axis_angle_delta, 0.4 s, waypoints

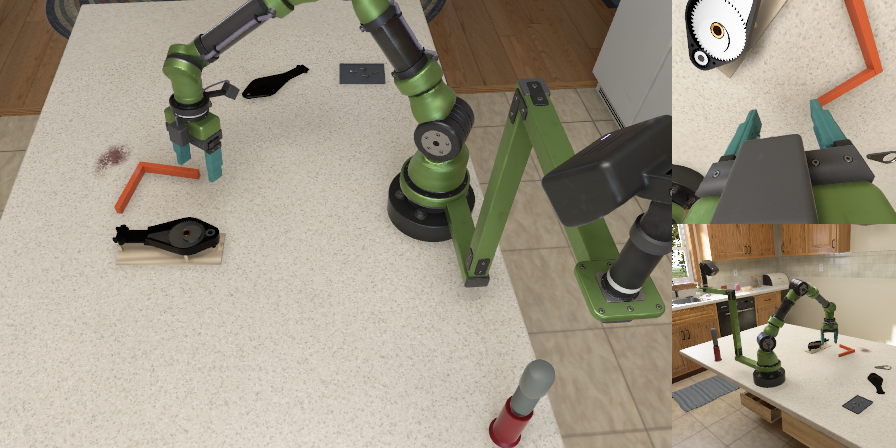R 449 -66 95, 6 6 -100, 77 -64 1, 72. Camera 249 765 891, -5 -64 -77, -100 8 0

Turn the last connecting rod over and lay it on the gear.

position: 1.6 -9.5 0.3; rotation: 0.08 -0.10 -0.99 28.8
